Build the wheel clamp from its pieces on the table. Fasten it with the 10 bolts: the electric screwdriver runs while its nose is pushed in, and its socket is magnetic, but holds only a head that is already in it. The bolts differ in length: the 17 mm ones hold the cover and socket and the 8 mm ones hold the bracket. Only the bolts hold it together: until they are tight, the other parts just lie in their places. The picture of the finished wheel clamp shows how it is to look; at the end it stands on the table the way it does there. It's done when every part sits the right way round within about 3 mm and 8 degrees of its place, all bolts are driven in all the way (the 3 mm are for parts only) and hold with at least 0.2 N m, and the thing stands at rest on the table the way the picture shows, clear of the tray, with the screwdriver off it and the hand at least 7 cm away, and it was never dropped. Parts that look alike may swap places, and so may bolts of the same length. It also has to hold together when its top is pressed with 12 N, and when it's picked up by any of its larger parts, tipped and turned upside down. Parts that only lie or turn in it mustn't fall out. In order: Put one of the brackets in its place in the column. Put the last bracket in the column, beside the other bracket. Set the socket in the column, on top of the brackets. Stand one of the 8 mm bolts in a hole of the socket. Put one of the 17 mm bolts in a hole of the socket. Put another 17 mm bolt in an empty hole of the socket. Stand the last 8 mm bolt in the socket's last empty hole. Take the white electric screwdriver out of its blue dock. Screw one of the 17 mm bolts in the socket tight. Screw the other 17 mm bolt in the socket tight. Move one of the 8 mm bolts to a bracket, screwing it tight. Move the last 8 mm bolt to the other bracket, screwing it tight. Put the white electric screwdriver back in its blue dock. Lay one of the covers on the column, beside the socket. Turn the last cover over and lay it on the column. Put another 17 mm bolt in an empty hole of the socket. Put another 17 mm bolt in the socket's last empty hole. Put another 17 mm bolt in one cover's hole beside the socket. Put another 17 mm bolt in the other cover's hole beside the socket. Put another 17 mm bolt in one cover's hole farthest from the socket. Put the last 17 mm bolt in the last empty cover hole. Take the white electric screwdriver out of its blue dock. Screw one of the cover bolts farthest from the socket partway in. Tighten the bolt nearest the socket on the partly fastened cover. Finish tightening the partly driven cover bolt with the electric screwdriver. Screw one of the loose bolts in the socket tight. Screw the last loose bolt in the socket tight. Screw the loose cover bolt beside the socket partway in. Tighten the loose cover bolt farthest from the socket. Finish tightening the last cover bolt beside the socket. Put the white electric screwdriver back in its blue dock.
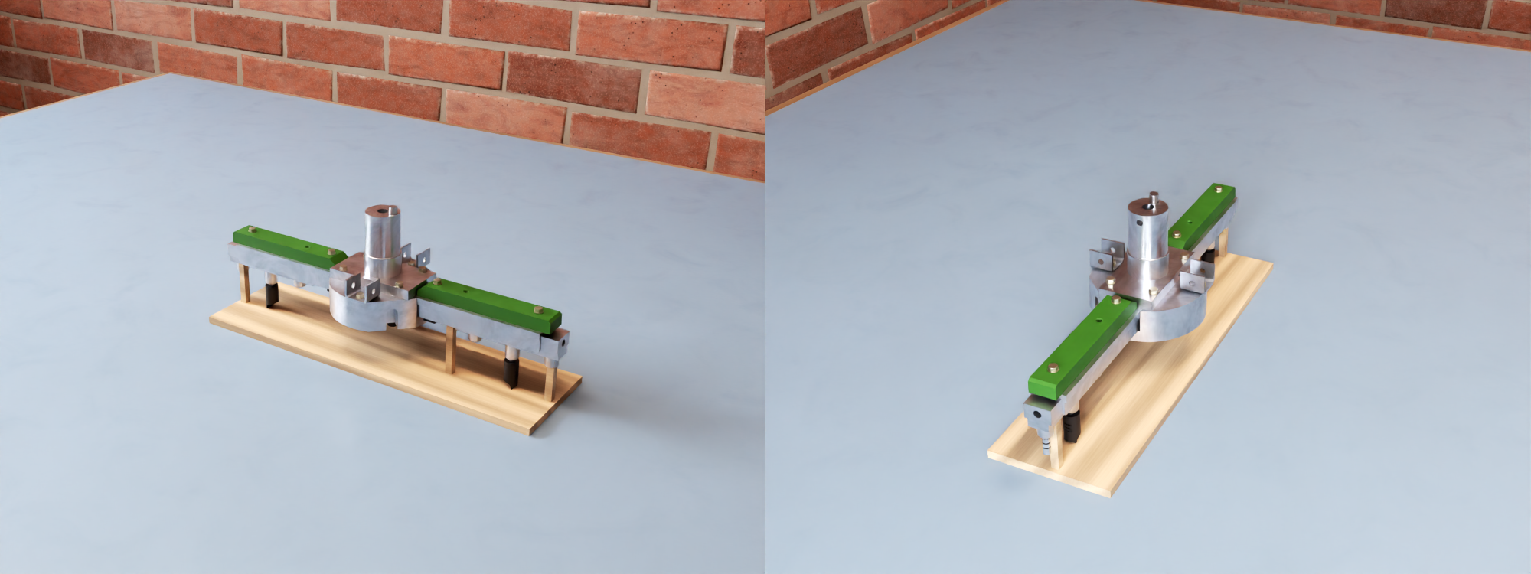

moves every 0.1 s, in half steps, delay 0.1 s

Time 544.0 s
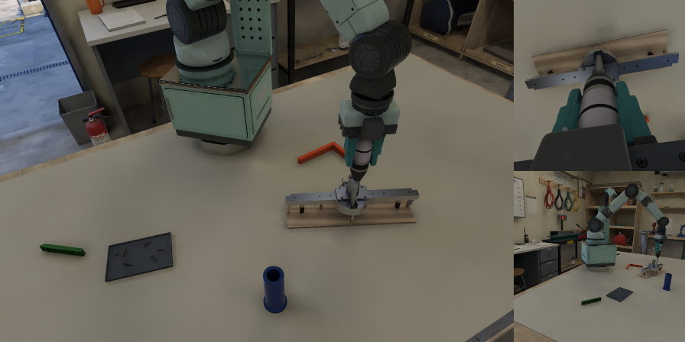C543 R549616381500600500400500500036e504506425

R499508502
hold
hold
R500508500
hold
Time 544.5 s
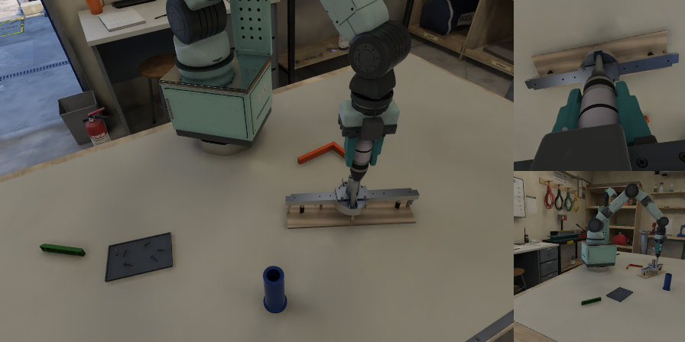C543 R549616381500600500400500500036e504506425

hold
hold
hold
hold
hold
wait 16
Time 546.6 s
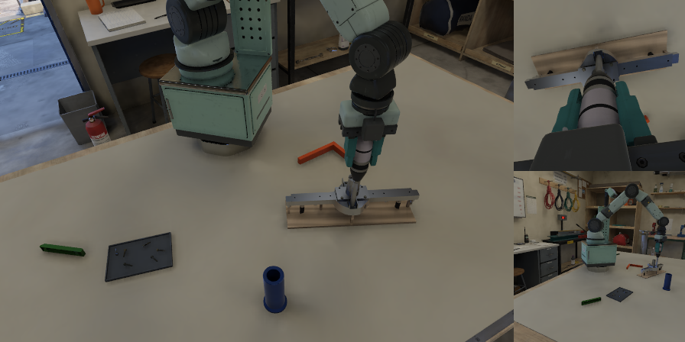C543 R549616381500600500400500500036e505506425

hold
hold
hold
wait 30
R500504500
R500500500
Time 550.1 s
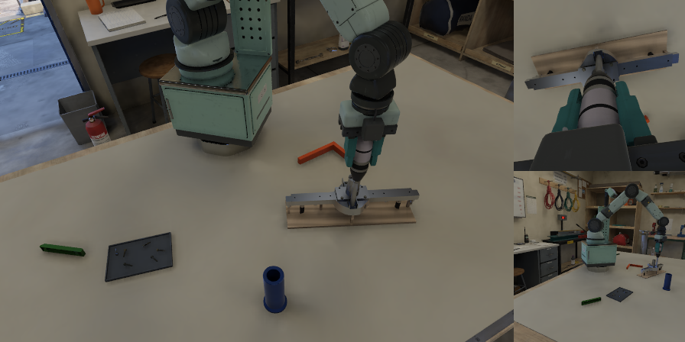C543 R549616381500600500400500500036e505506425

R500494500
R500490500
R500486500
R500478500
R496476495
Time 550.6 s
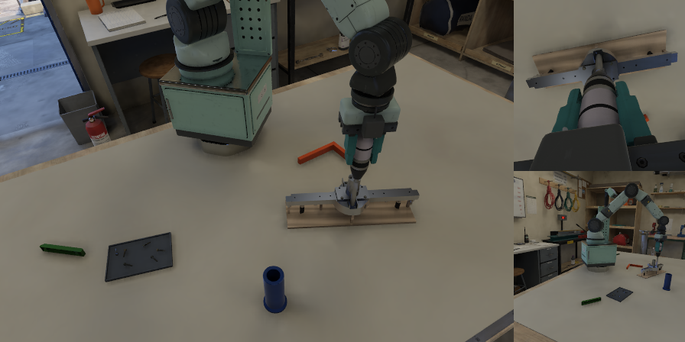C543 R549614381500600500400500500036e504505426

R491474489500502500500
R478468478500504500500
R468464464500506500500
R457468449500510500500
R446478440500512500500
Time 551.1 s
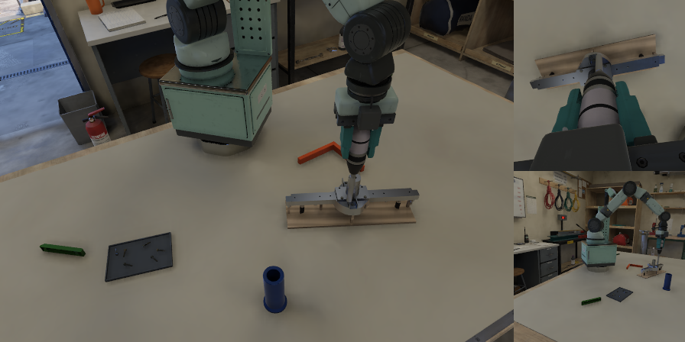C543 R545607376500600500400500503036e500502426

R433484431500514500500
R433486428500514500500
R430486424499514502500
R429488426499514502500
R431488427500514500500
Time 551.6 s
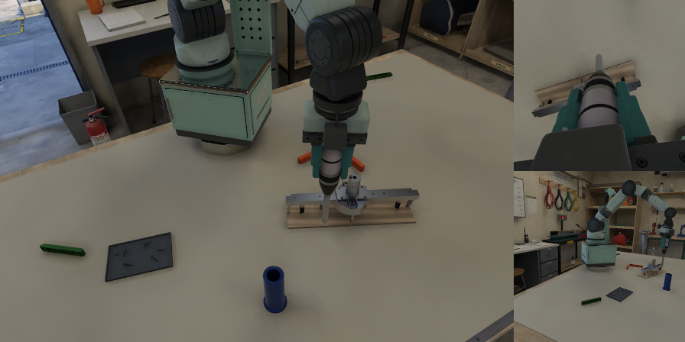C543 R528602357500600500401500515036e492504419

R430486429500514500500
R432488433498514499500
R439498440498512499500
R450504452499510502500
R463504465499506502500
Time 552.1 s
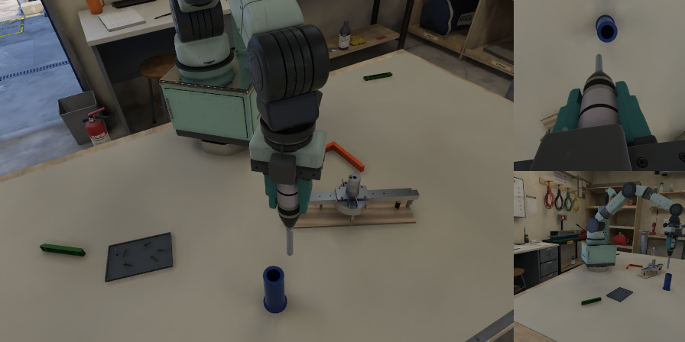C543 R510600338501600500404501528036e485510410

R475504476500504500500
R489504488
R497504498
R498502499
hold
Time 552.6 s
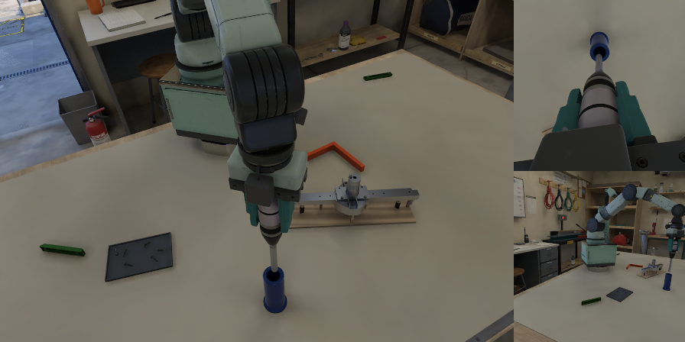C543 R504602333500600500405500531036e483514406

hold
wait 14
R500504500
R500512500
R501524503
R501534503
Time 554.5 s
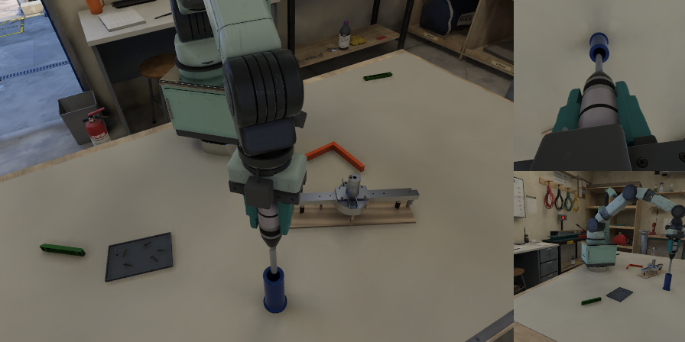C543 R504603333500600500405500531036e483514405

R500546500
R500554500
R500550500
R501544498
R500536500
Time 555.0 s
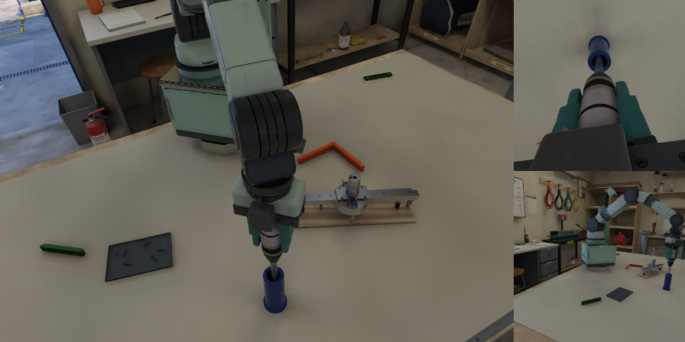C543 R504616333500600500405500531036e484519402

R499528502
R500522500
R500520500
R500516500
R499514502
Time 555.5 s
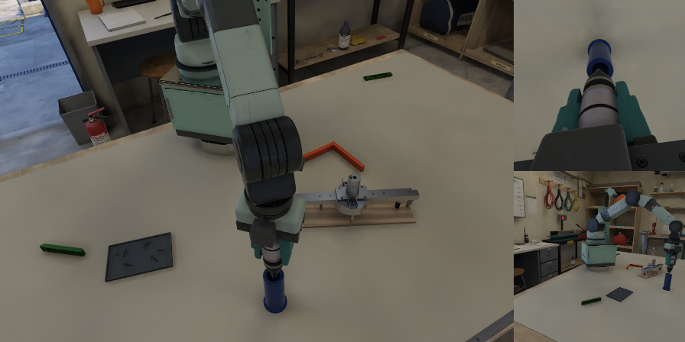C543 R504625333500600500405500531036e485523400

R499512502
R500512500
R500512500
R498510499
R500508500
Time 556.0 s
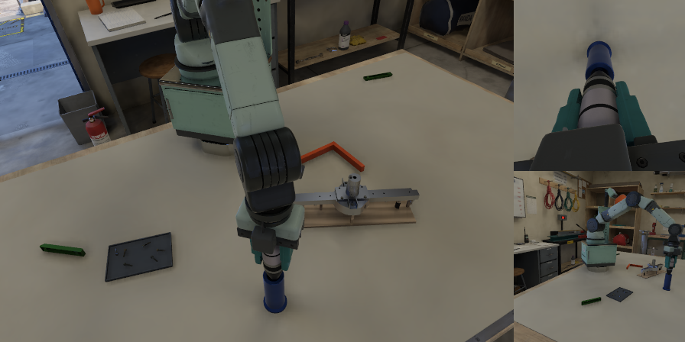C543 R504629333500600500405500531036e485525399

R502506501
R502502501
hold
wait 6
R502502501500500500516
hold
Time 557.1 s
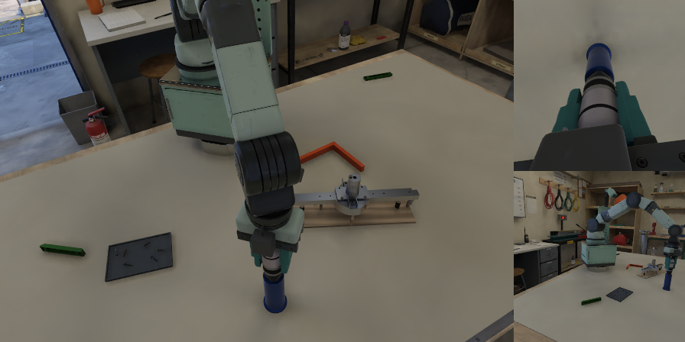C543 R503630333500600500405500531036e485526398

hold
hold
hold
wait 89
R500496500
R499486502
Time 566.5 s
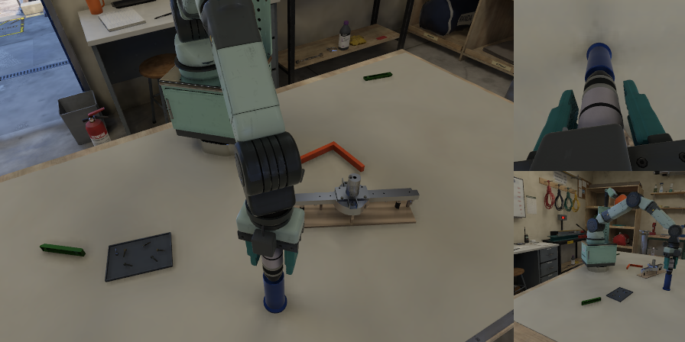C543 R504630333500600500405500531052e485526398

R499470502
R499454502
R500438500
R500424500
R493420500500502500500
